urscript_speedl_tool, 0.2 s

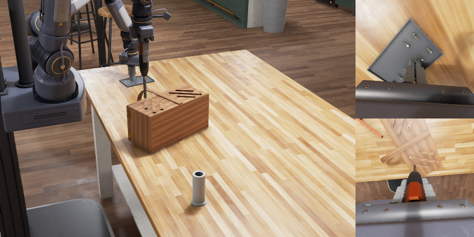R -125 585 1706, 0 100 -1, 34 -1 -94, 32. L -230 898 2312, 0 100 1, -94 0 35, 2. Base. Camera 1673, 0 44 90, 100 1 0

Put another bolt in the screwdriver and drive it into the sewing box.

speedl(in_tool([0.001, 0.003, 0.011, 0.00, 0.00, 0.00]), a=5) # right
rq_move(253) # right
speedl(in_tool([0.000, 0.000, 0.000, 0.00, 0.00, 0.00]), a=5) # left
rq_move(255) # left
set_base([0.000, 0.000, 0.00])
